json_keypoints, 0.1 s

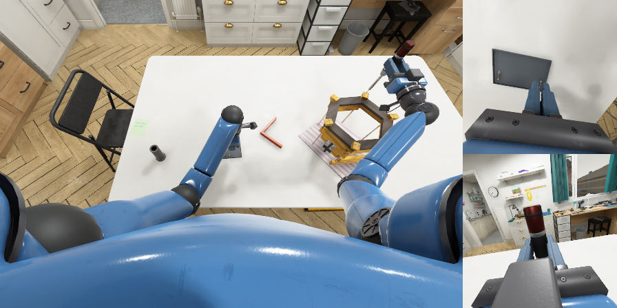R 676 -580 368, 100 1 2, 1 -100 0, 30. L 491 -2 81, 0 1 -100, -100 -10 -1, 8. Base. Head 0 64. Camera 93 -1 826, 44 0 -90, 0 -100 0
{"right": {"points": [555.8, -581.6, 365.4, 675.5, -555.7, 367.8, 676.0, -605.2, 367.7]}, "left": {"points": [490.2, -3.1, 201.4, 476.7, -3.7, 81.3, 504.9, -0.9, 81.4]}, "base": [0.0, 0.0, 0.000], "head": [0.001, 1.119]}

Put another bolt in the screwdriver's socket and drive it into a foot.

{"right": {"points": [554.9, -581.1, 362.0, 674.8, -570.0, 364.6, 675.0, -590.0, 364.6]}, "left": {"points": [487.8, 3.4, 182.9, 471.4, 16.6, 63.9, 500.4, 19.2, 63.7]}, "base": [0.0, 0.1, 0.000], "head": [0.004, 1.119]}
